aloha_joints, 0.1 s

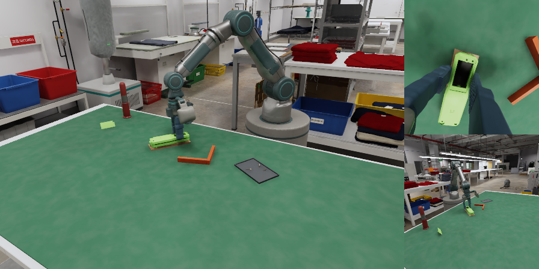R joints 34 33 97 10 50 -3, 517 -295 41, 7 10 -99, 61 78 13, 41. Torso joints 14. Base. Camera 1449 383 588, -78 -47 -43, -50 86 -2
[0.600, 0.572, 1.697, 0.168, 0.876, -0.046, 0.46, 0.014, 0.000, 0.000, 0.000]

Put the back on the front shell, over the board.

[0.586, 0.577, 1.690, 0.129, 0.877, -0.008, 0.42, 0.014, 0.000, 0.000, 0.000]
